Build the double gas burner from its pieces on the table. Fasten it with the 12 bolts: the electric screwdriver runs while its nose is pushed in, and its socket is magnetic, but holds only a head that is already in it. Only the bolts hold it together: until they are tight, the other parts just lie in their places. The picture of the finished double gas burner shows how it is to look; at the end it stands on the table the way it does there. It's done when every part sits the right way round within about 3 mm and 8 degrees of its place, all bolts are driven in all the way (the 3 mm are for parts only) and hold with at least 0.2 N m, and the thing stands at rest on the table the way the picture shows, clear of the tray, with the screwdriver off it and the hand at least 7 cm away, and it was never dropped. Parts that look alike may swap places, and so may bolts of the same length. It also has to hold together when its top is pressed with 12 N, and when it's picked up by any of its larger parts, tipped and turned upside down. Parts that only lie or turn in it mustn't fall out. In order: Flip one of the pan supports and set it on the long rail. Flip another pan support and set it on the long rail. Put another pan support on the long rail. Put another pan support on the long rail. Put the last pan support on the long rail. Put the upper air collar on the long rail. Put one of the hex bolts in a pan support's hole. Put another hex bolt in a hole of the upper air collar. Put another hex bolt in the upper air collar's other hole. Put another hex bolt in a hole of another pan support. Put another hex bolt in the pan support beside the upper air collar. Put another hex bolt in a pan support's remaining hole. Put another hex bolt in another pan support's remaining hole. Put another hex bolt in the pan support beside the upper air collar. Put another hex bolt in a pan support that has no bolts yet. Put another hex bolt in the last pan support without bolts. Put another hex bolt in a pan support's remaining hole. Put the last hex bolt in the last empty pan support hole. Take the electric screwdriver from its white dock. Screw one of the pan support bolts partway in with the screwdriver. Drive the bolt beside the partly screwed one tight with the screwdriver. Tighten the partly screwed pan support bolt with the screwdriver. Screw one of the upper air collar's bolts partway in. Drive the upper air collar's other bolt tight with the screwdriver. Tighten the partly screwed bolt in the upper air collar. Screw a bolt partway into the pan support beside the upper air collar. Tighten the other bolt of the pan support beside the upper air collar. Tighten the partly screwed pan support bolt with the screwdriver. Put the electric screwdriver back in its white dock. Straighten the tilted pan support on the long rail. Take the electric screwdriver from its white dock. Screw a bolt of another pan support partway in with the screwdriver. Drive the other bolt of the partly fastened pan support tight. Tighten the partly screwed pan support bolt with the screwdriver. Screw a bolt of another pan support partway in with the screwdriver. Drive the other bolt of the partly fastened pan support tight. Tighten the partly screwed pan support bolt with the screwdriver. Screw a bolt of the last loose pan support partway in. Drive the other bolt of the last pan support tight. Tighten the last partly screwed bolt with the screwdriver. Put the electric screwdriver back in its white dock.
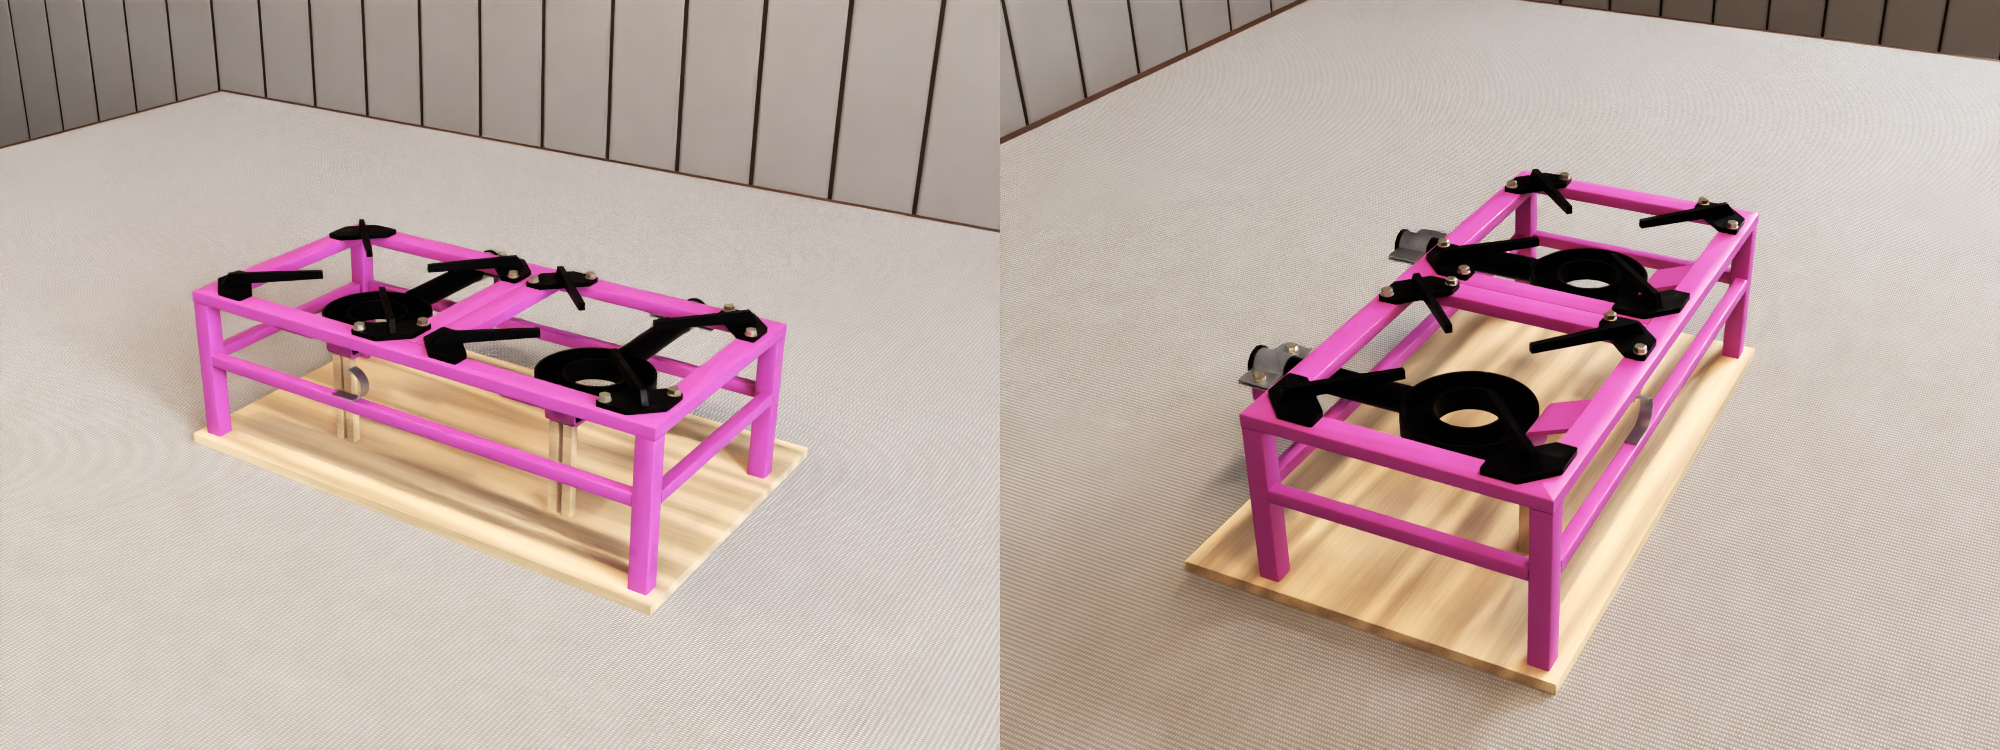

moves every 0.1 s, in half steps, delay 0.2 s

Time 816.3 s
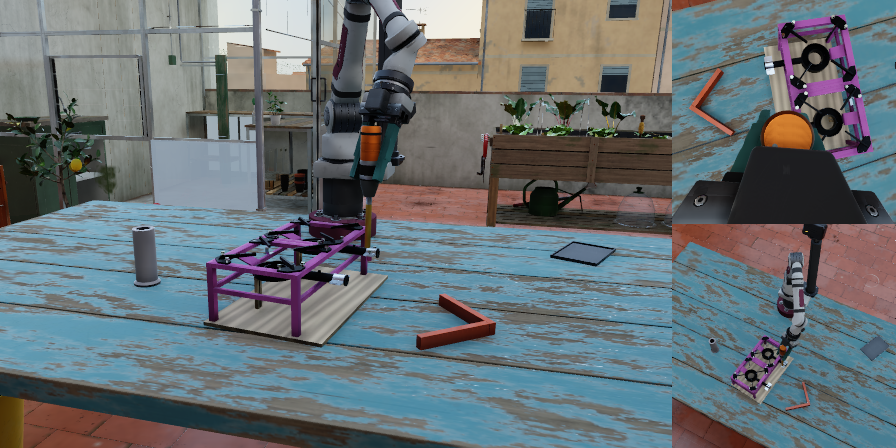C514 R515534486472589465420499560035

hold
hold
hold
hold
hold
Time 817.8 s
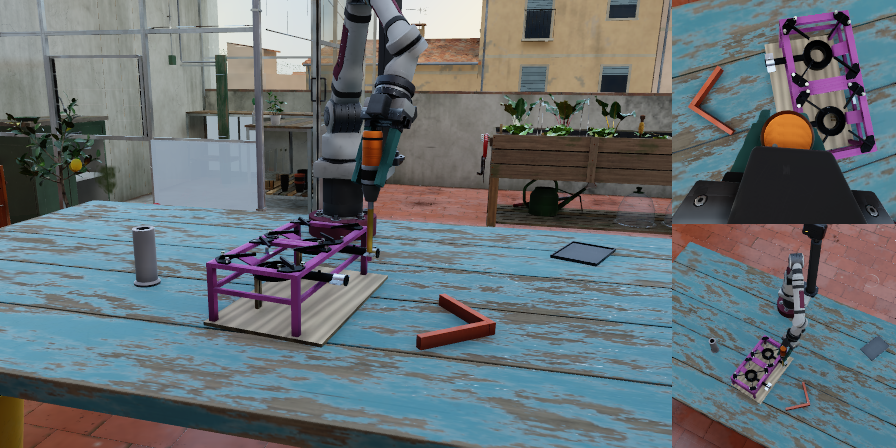C514 R516536486473590465420499560035

hold
hold
hold
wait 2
R502502499
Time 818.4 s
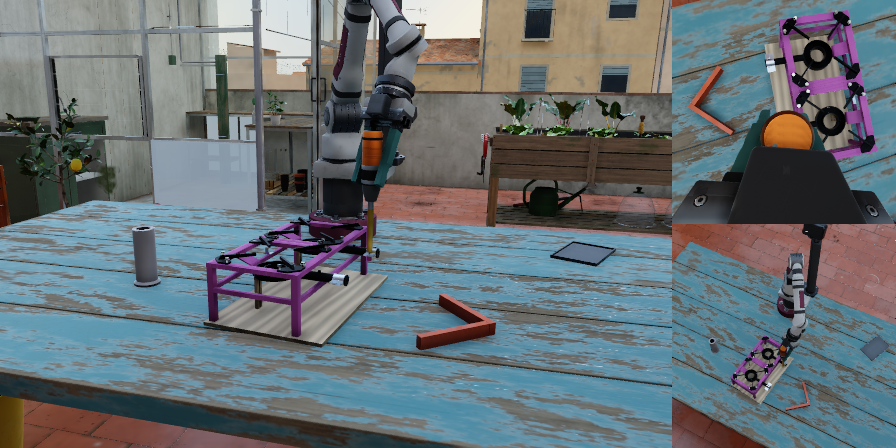C514 R516536486473590465420499560035

R502506499
R501510502
R500510500
R500508500
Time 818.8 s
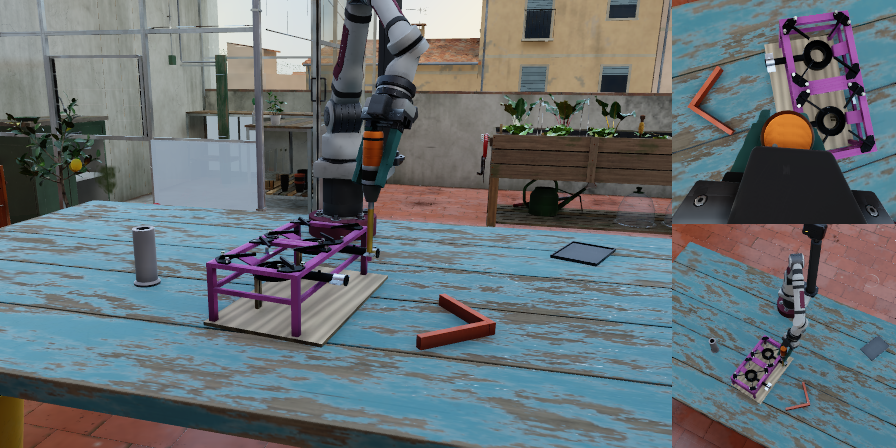C514 R516536486472589465420499560035

hold
hold
hold
R501506502
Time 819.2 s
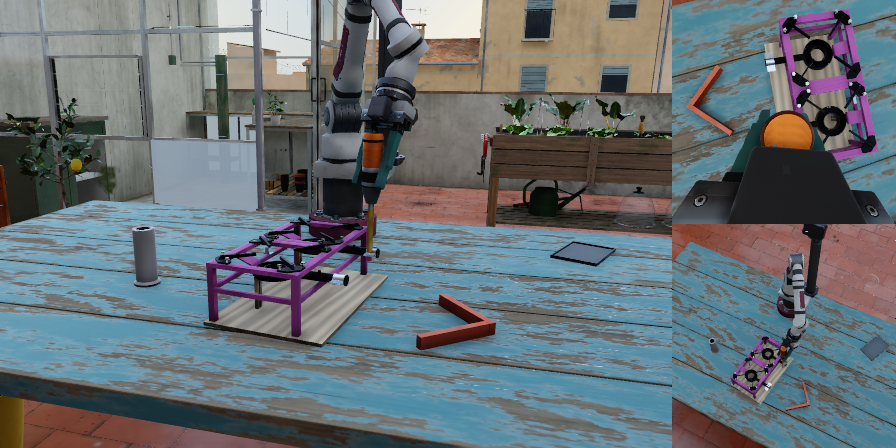C514 R516537486472589465420499560035

hold
hold
hold
hold
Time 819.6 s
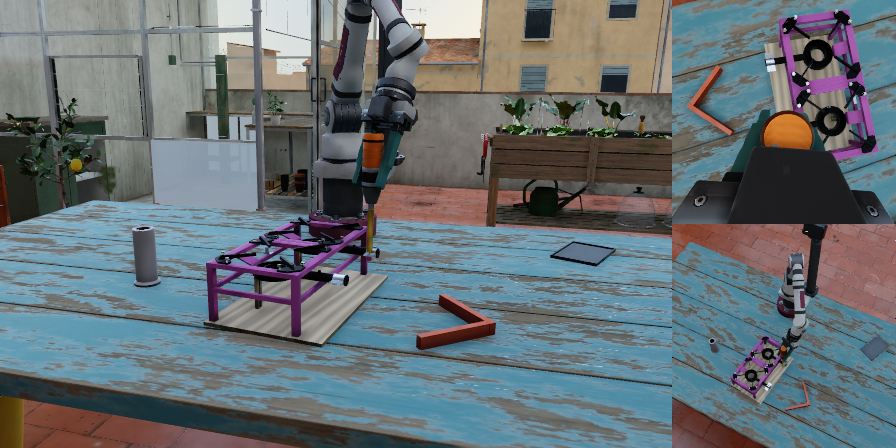C514 R516537486472589464420499560035

R500508500
hold
hold
hold
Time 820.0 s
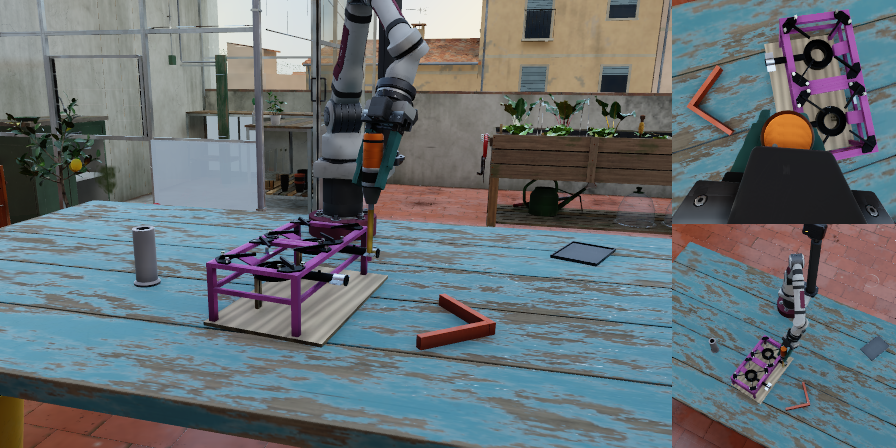C514 R516537486472589465420499560035

hold
hold
hold
R500506500
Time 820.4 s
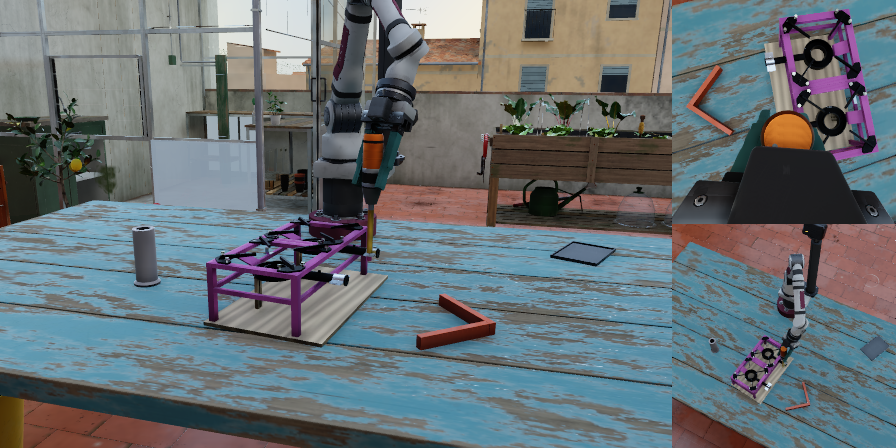C514 R516537486472589465420499560035

hold
R500506500
hold
R502508499
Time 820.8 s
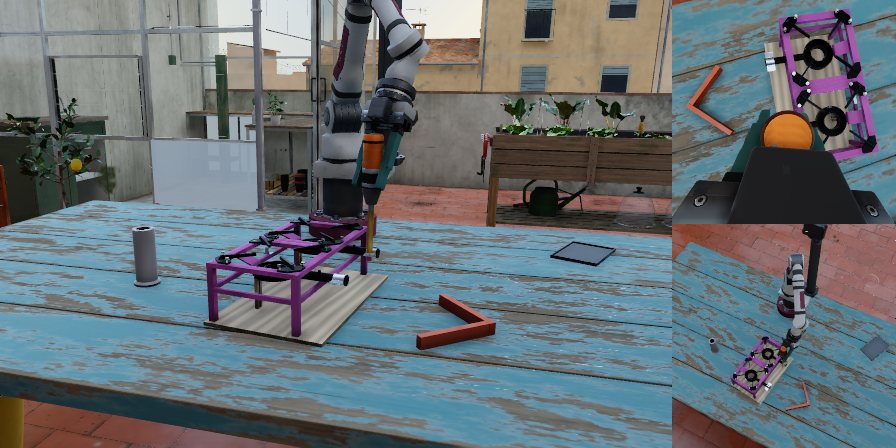C514 R516537486472589465420499560035

hold
hold
hold
hold
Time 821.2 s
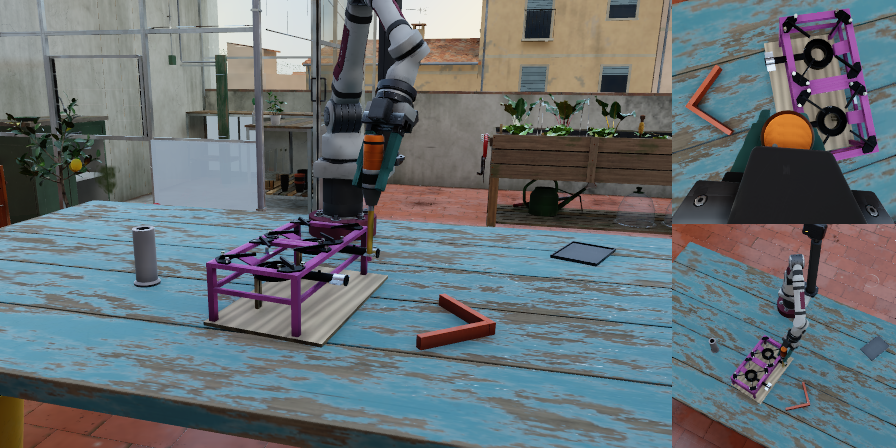C514 R516538486472589465420498560035

hold
R501506502
hold
hold
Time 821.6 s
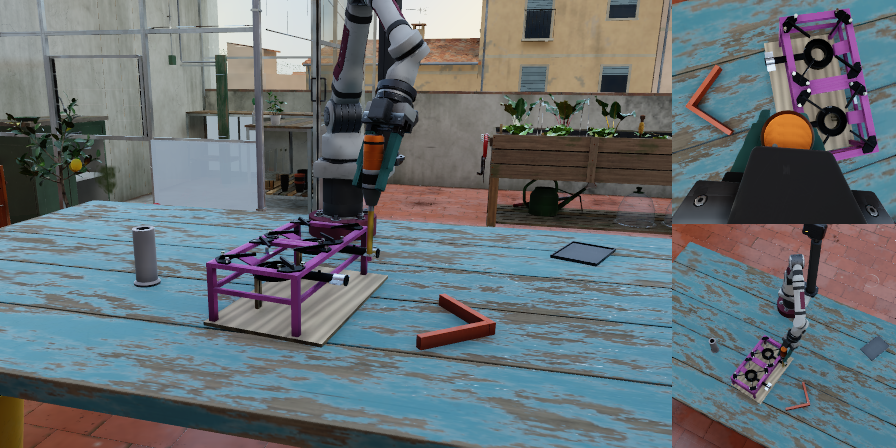C514 R516538486472589465420498560035

R498506501
hold
R500506500
hold
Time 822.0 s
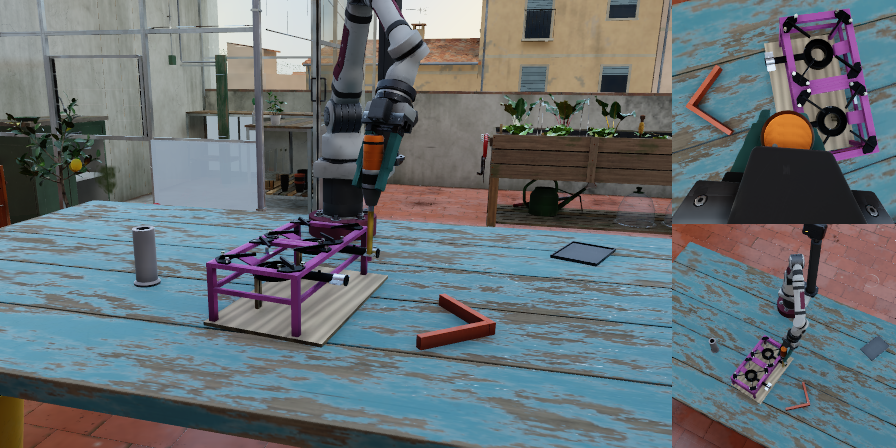C514 R516538486472589465420499559035

hold
R500506500
hold
R500500500
R500492500
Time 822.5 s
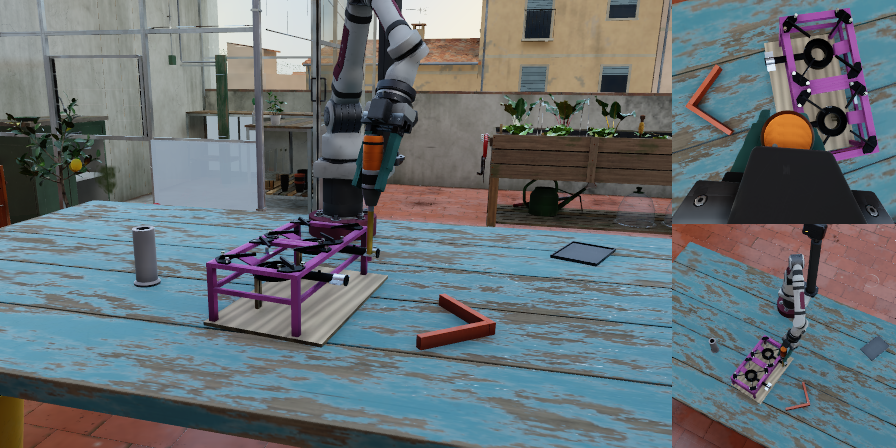C514 R516538486472589465420499560035

R498488501
R500484500
R500476500
R502476499
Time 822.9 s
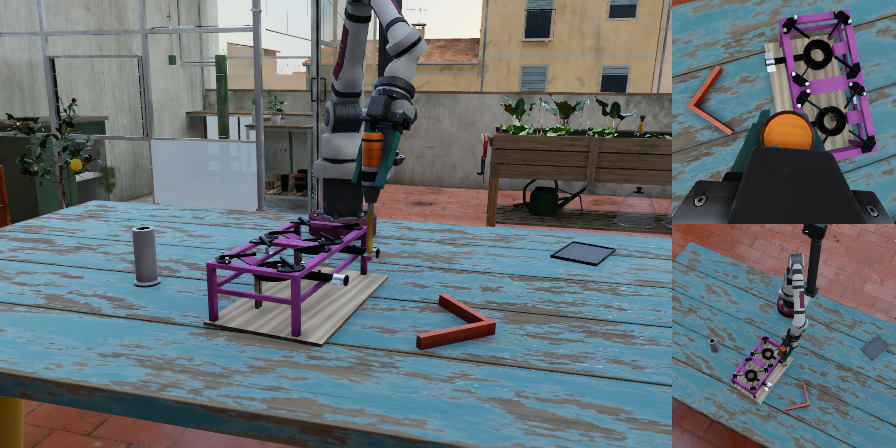C514 R516536486473590465420499560035

R501484502
R501492502
hold
hold
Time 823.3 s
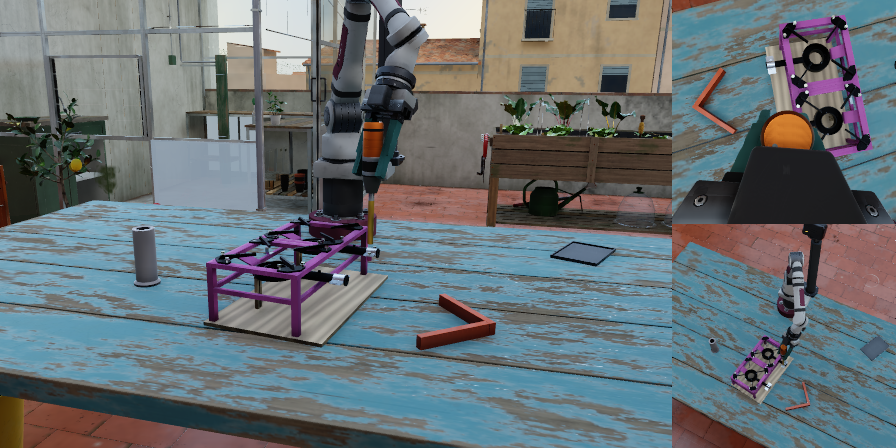C514 R516532486473589465420499560035

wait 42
R505500511
R513502525
R515506531
R510510528
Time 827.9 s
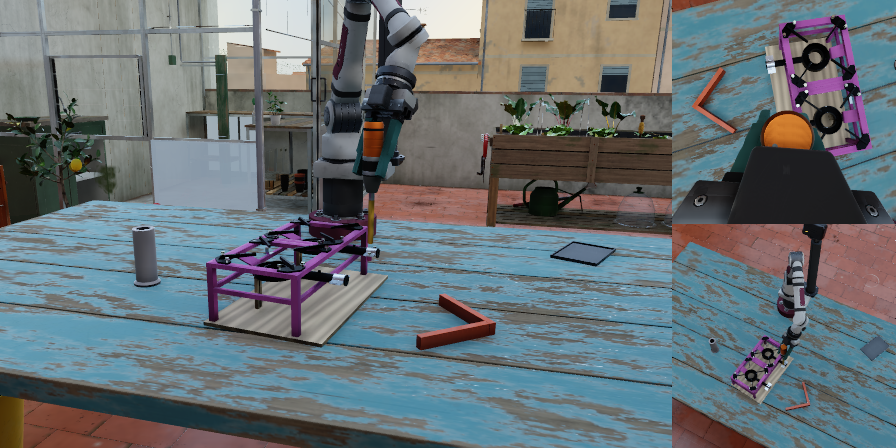C514 R516532487473589465420499560035

R506510519
R502508508
hold
hold
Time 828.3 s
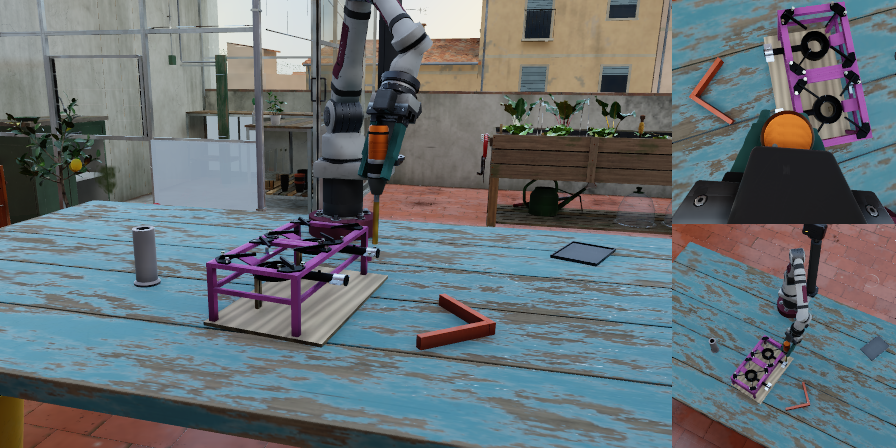C514 R519534492473589464420499560035

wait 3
R501498502
hold
R501498502
hold
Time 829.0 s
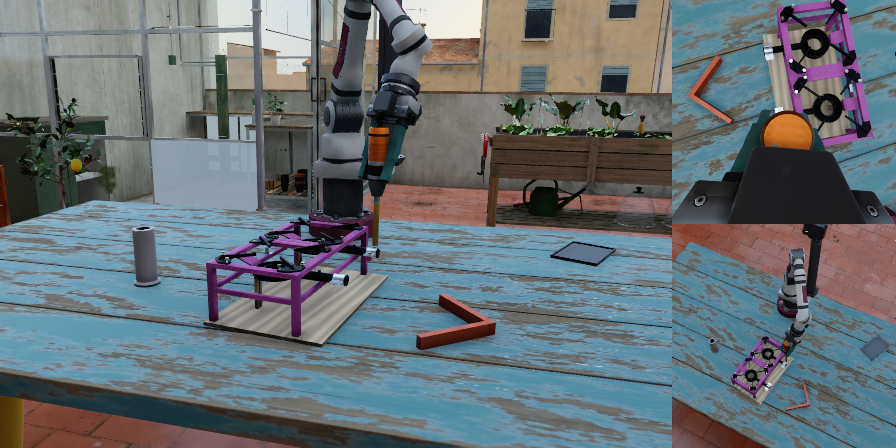C514 R519535493473589465420499560035

R501500502
hold
hold
hold
R498498501
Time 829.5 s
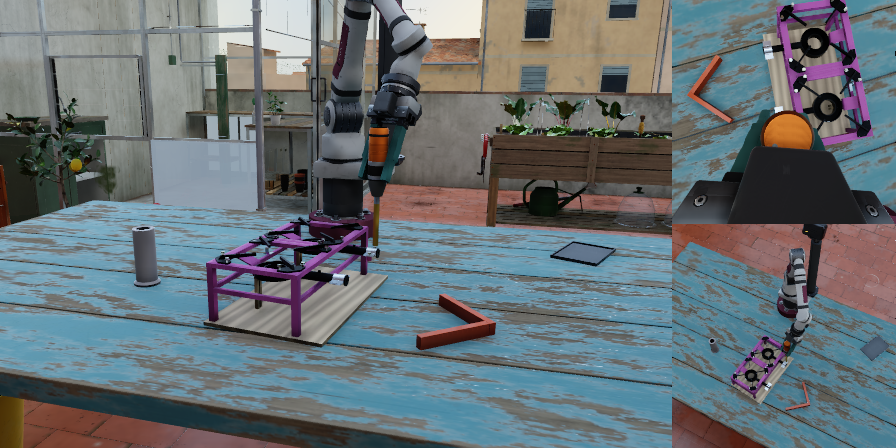C514 R519535493473589465420499560035

R498498499
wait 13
R502496499
hold
hold
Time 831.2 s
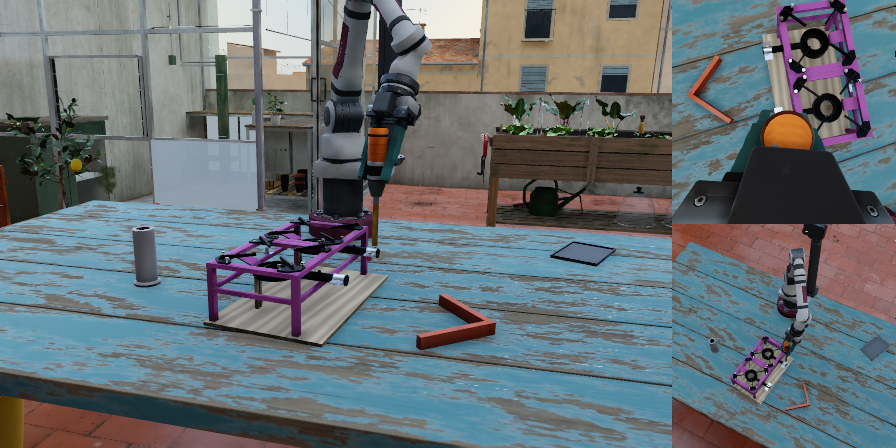C514 R518535493473589465420499560035

R501498502
hold
hold
R500500500
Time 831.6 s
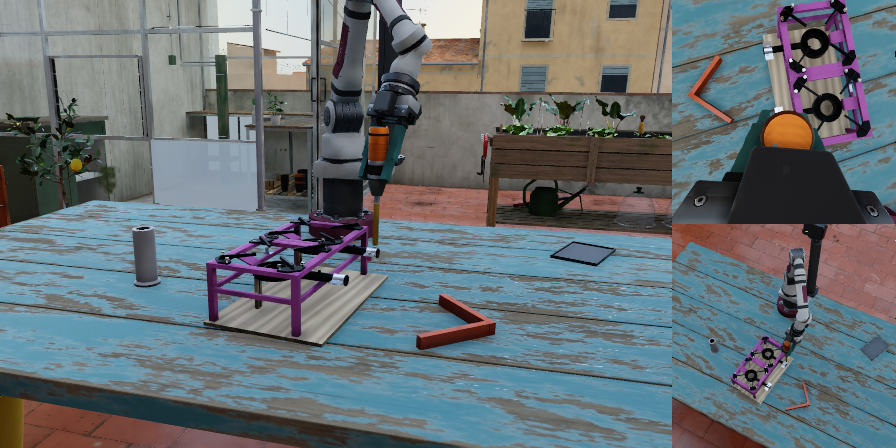C514 R519535493473589465420499560035

R500504500
R501508502
R501508502
R501508502
R500510500
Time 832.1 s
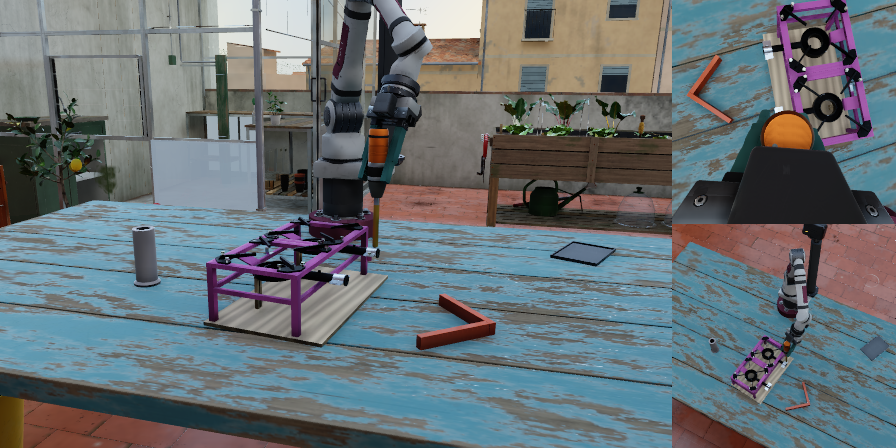C514 R519536493472589465420499560035

R500510500
hold
hold
hold
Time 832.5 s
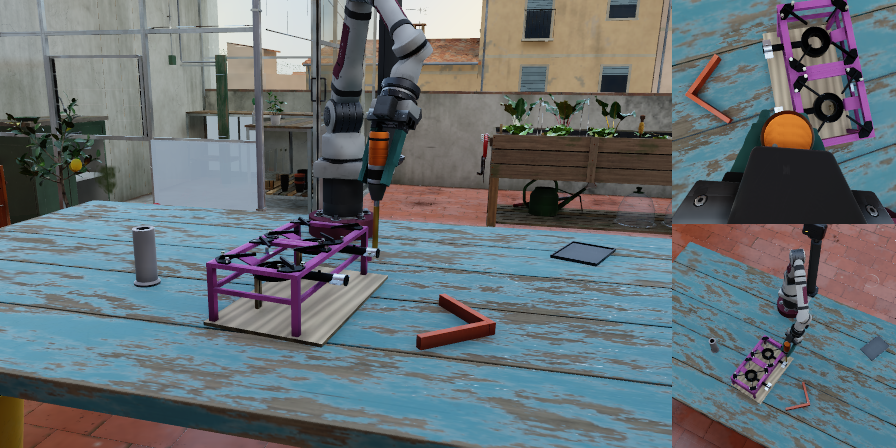C514 R519537493472589465420499560035

hold
hold
hold
hold
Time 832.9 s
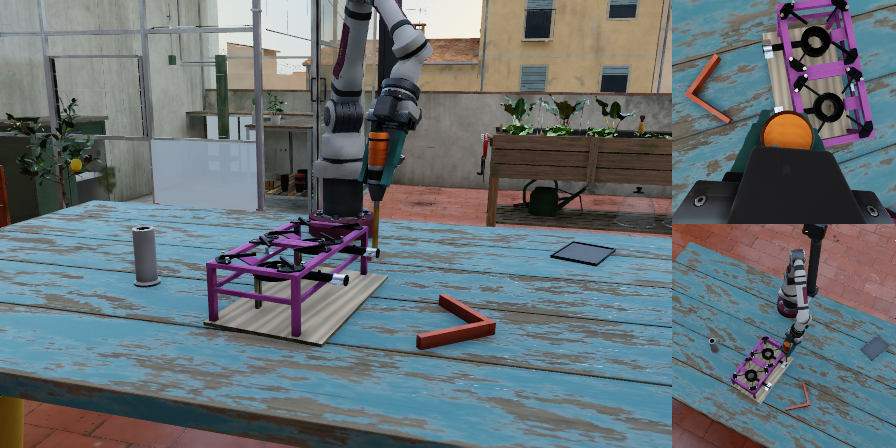C514 R519537493472589465420499560035

hold
hold
R500506500
hold
